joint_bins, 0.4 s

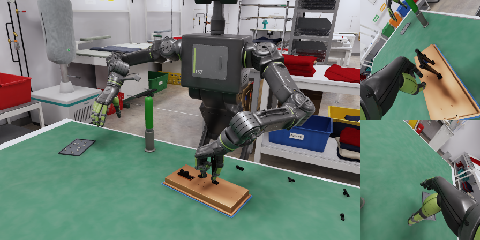R joints 20 75 -26 131 48 -70 50, 411 -309 137, 0 0 -100, 100 0 0, 96, tips 15 -12 123, 21 106 124, 4 106 125, -13 107 122, -28 104 102. L joints 57 36 -53 71 94 -82 -75, 528 184 77, 6 0 -100, 13 99 0, 7, tips 15 -30 124, 15 -61 125, 6 -44 74, -10 -40 66, -21 -39 59. Torso joints 393. Base. Camera 1268 457 562, -83 -43 -36, -46 89 1

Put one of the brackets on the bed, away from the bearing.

128 128 128 128 128 128 128 255 128 128 128 128 128 128 128 128 128 128 128 128 128 128 128 115 162 143 127 139 131 100 15 128 129 129 128 124 128 129 128 129 128 129 129 128 128 129 128 128 128 128
